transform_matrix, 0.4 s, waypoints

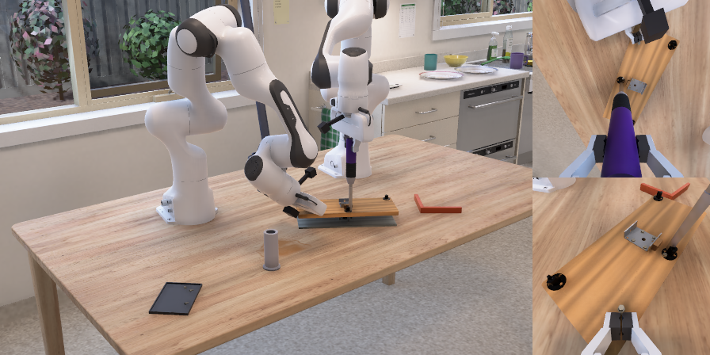R 371 -125 68, -7 77 -64, 100 9 0, 2. L 439 -16 260, 0 -1 -100, -97 25 0, 30. Camera 1762 -1279 768, -77 55 -31, 59 81 -2
right matrix: -0.055 0.996 -0.068 0.371 0.638 0.087 0.765 -0.125 0.768 -0.001 -0.640 0.068; gripper: 0.002
left matrix: -0.250 -0.968 -0.004 0.439 -0.968 0.250 -0.010 -0.016 0.010 0.001 -1.000 0.260; gripper: 0.030

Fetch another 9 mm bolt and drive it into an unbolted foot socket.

right matrix: -0.054 0.996 -0.068 0.371 0.640 0.087 0.763 -0.125 0.766 -0.002 -0.643 0.066; gripper: 0.000
left matrix: -0.228 -0.974 -0.005 0.439 -0.974 0.228 -0.008 -0.015 0.009 0.003 -1.000 0.265; gripper: 0.000
